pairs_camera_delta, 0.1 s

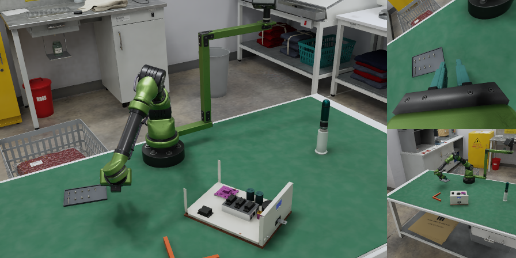R -257 176 1463, -16 26 95, 99 0 17, 24. Camera 905, -4 -89 -46

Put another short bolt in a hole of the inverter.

position x=-45 y=+6 z=+17 rotation rx=+7.5 ry=-3.6 rz=-3.4
